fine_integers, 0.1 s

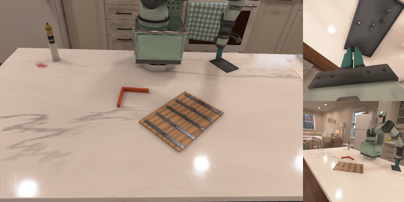R -70 381 24, 0 1 -100, 87 -50 0, 10. Camera 1155 -93 649, -78 5 -62, 3 100 4
-7025,38107,2410,-27163,-15711,-69,1018

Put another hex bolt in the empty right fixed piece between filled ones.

-7024,38110,2412,-27168,-15713,-69,0
